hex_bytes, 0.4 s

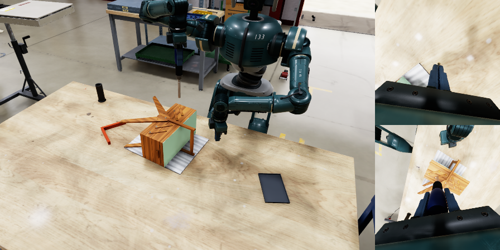R -31 441 1000, 1 100 0, 18 0 -98, 35. L 149 795 933, 1 100 9, 15 9 -98, 2. Base. Camera 860, 1 61 79, 100 -1 0

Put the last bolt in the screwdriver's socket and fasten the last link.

800800800800800800FD68868095D0A498A055CFFF800800800
